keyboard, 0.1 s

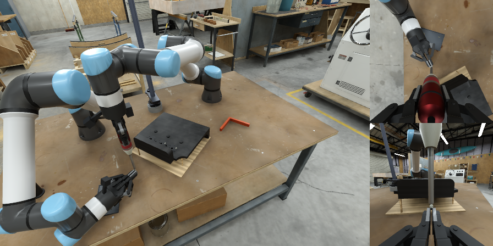R -254 642 462, 58 0 81, 81 1 -58, 3. L -241 437 481, 0 100 0, -47 0 88, 37. Camera 724, -3 63 78, 100 5 0

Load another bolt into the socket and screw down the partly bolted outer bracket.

R> r1 L> x10
